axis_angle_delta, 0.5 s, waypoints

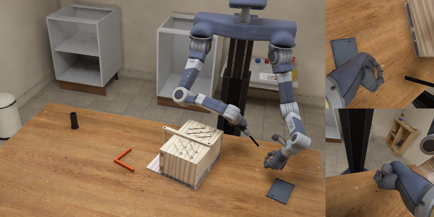R 259 35 123, -21 -22 -95, -79 61 4, 0, tips 35 64 103, 20 38 67, 6 37 67, -9 33 63, -22 31 61. L 421 225 85, -71 -41 -58, -69 21 69, 0, tips 18 -39 106, 19 -51 108, 6 -45 64, -10 -42 57, -21 -41 52. Base. Camera 1864 80 1230, -81 -23 -53, -28 96 2

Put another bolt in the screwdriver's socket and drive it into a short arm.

right position: 2.7 3.2 -5.6; rotation: 0.68 -0.57 -0.47 1.1; thumb: -0.1 0.0 0.0; index: 0.1 0.7 -0.7; middle: -0.1 0.7 -0.7; ring: -0.1 1.0 -1.0; little: 0.0 0.8 -1.3
left position: 1.4 0.2 -1.0; rotation: -0.53 -0.66 -0.53 33.8; gripper: 0.0; thumb: 0.0 -0.3 -0.2; index: 0.1 0.4 -0.2; middle: 0.0 0.0 0.0; ring: 0.0 0.0 0.0; little: 0.0 0.0 0.0
base: 0.0 0.0 0.0
